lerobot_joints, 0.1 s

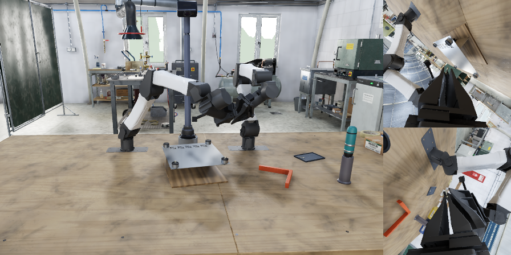R joints 51 37 63 48 25 1, 233 163 187, -57 74 -36, -62 -10 78, 6. L joints -7 -34 128 70 31 -35, 213 185 181, 25 -83 -50, 69 51 -51, 14. Camera 1451 -45 502, -96 4 -27, 4 100 0
{"right_j1.pos": 51.2, "right_j2.pos": 36.8, "right_j3.pos": 63.1, "right_j4.pos": 48.2, "right_j5.pos": 24.9, "right_j6.pos": 1.2, "right_grip.pos": 8, "left_j1.pos": -6.9, "left_j2.pos": -34.1, "left_j3.pos": 127.9, "left_j4.pos": 69.8, "left_j5.pos": 31.2, "left_j6.pos": -34.8, "left_grip.pos": 19}

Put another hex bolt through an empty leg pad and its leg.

{"right_j1.pos": 51.2, "right_j2.pos": 37.1, "right_j3.pos": 62.3, "right_j4.pos": 49.4, "right_j5.pos": 24.9, "right_j6.pos": 0.5, "right_grip.pos": 0, "left_j1.pos": -7.3, "left_j2.pos": -33.8, "left_j3.pos": 127.8, "left_j4.pos": 70.9, "left_j5.pos": 31.1, "left_j6.pos": -36.2, "left_grip.pos": 22}
